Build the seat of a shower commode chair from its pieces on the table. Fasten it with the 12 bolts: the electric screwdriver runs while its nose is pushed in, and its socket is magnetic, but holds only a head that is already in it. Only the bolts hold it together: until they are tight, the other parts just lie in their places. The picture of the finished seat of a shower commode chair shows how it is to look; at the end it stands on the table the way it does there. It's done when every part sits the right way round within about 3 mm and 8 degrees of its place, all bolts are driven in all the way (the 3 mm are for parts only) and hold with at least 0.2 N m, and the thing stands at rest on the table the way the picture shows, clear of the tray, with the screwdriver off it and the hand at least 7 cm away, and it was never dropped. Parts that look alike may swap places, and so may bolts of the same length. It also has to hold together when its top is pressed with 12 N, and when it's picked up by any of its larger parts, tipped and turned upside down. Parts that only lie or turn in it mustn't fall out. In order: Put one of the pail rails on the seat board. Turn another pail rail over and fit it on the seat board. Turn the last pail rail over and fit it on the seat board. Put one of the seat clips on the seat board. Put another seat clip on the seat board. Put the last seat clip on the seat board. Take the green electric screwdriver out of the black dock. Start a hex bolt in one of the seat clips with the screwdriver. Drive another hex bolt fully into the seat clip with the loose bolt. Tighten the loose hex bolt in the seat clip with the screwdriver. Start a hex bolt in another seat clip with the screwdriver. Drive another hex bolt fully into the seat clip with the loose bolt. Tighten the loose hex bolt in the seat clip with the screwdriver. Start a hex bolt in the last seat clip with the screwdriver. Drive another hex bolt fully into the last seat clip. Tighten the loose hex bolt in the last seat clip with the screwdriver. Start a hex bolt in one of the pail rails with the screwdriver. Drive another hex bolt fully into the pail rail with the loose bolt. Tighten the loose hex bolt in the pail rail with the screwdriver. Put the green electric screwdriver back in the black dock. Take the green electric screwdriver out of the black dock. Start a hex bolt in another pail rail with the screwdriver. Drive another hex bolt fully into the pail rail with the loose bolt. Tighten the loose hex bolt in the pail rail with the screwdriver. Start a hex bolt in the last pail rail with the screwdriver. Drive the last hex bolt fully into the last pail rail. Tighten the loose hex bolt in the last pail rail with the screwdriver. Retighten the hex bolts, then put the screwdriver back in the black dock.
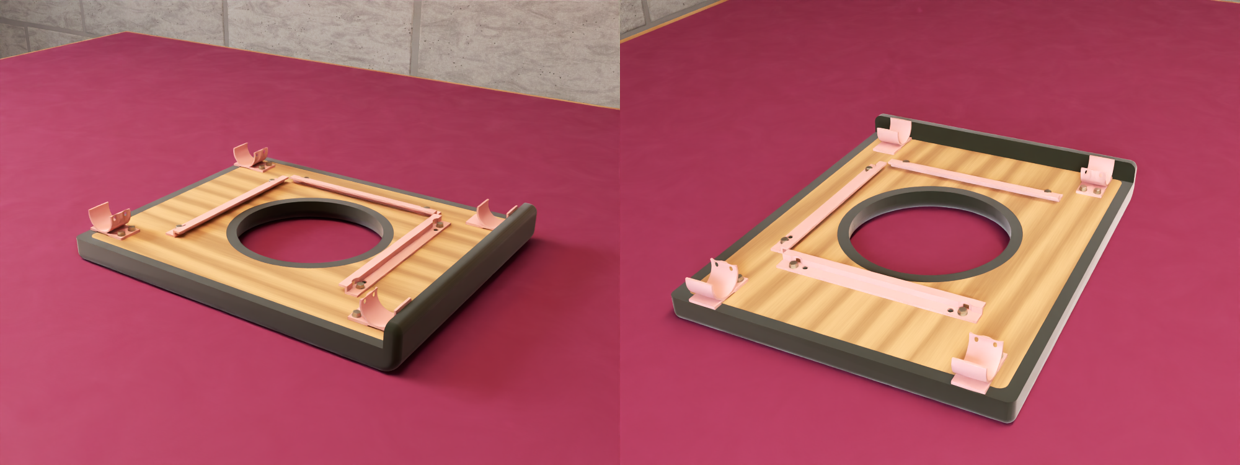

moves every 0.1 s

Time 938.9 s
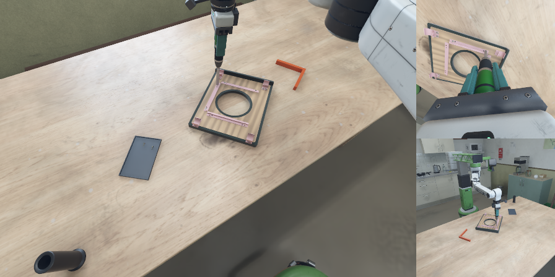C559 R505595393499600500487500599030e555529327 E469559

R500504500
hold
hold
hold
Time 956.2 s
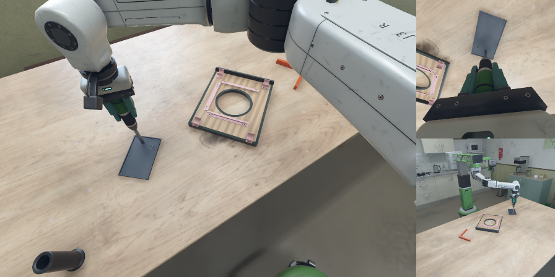C559 R440598327500600498404500471031e522530322 E469559

R497499489500514500500
R497499486500517500500
R496499485500519500500
R496499485500520500500
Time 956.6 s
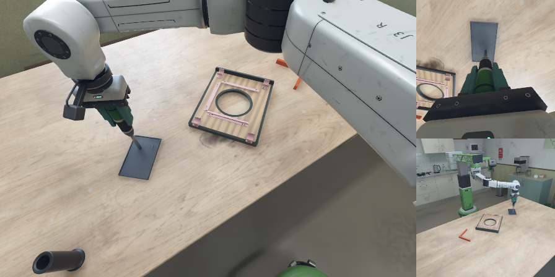C559 R439598321500600499400500496031e521530321 E469559

R496499484499520500500
R496499484499520500500
R496499484500519500500
R496499484500519500500
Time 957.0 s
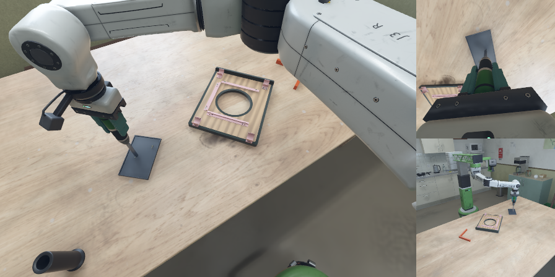C559 R437598314500600499403500525031e519530321 E469559

R496499485500520500500
R497499485500520500500
R497499485500520500500
R496499484500520500500
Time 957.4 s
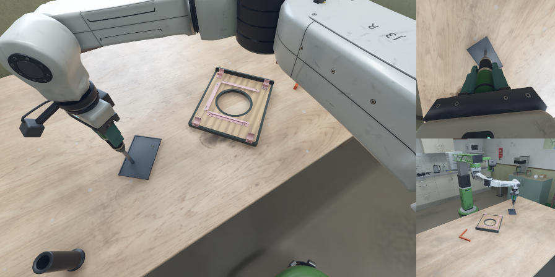C559 R436598308500600499415501552031e517529320 E469559

R495499484500519500500e495504497
R496499485500518500500
R497499487499515500500
R498499491500511500500
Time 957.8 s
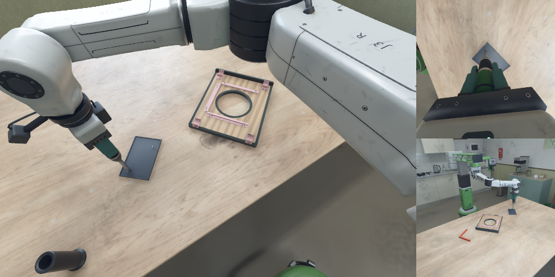C559 R434600302500600499430501571031e515532319 E469559

R497499495500507501500
R496499497
R494499497
R493499497500500500500
